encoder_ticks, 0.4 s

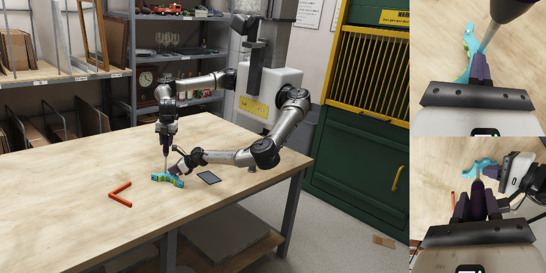R joints 82 25 -86 89 -97 91 -159, 562 -86 201, 0 0 -100, -67 74 0, 30. L joints 68 22 -103 93 24 -27 53, 546 -55 56, 46 -64 -61, -81 -59 0, 0. Torso joints 321. Base. Camera 1319 1095 834, -59 -71 -39, -78 62 7
2983,2331,1070,3060,945,3079,244,30,2818,2299,882,3107,2326,1736,2656,0,321,0,0,2048

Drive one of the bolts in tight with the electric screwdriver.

2983,2332,1069,3064,944,3079,248,0,2812,2296,876,3100,2327,1734,2656,0,321,0,0,2048
